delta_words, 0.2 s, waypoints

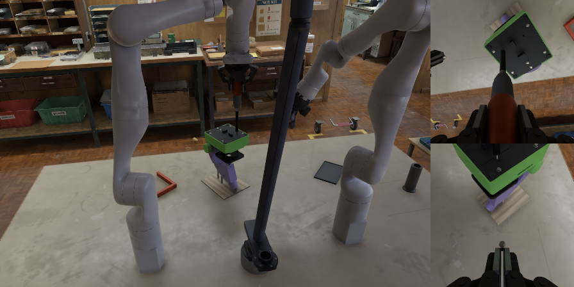R 224 535 1054, -53 85 2, 4 0 100, 2. L 65 369 1045, 2 94 33, -100 1 4, 34. Camera 813, -2 50 87, 100 3 0

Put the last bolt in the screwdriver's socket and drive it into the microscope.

R close 2 L up 12 away 1 close 34
